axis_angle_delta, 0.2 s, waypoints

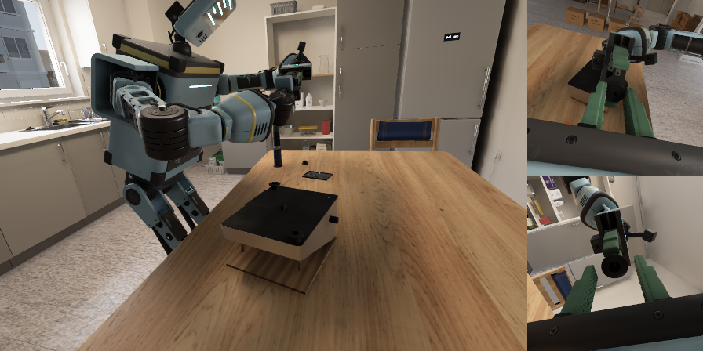R 489 -12 403, 0 96 29, 0 -29 96, 48. L 490 21 411, 0 -96 -29, -100 0 0, 22. Base. Camera 652 -931 419, -27 90 -34, 96 27 -7

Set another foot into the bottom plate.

right position: 0.0 0.6 0.1; rotation: -0.81 -0.58 -0.07 0.4
left position: 0.0 0.0 0.0; rotation: 0.83 -0.56 -0.02 0.9; gripper: 1.7
base: 0.0 0.0 0.0
